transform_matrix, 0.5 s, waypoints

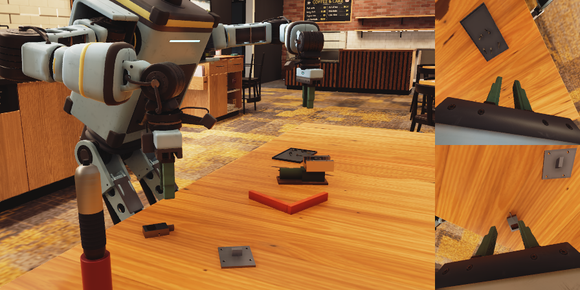R 446 -510 88, 0 0 -100, 68 -73 0, 46. L 485 268 153, 0 -1 -100, -67 74 -1, 25. Base. Camera 919 -1163 369, -47 85 -24, 88 48 -1
right matrix: 0.732 0.681 0.000 0.446 0.681 -0.732 0.001 -0.510 0.001 -0.001 -1.000 0.088; gripper: 0.046
left matrix: -0.740 -0.672 0.001 0.485 -0.672 0.740 -0.008 0.268 0.005 -0.006 -1.000 0.153; gripper: 0.025
base: 0.000 0.000 0.000

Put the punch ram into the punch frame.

right matrix: 0.664 0.747 0.000 0.437 0.747 -0.664 0.003 -0.533 0.002 -0.002 -1.000 0.087
left matrix: -0.740 -0.672 0.000 0.485 -0.672 0.740 -0.007 0.268 0.005 -0.005 -1.000 0.153
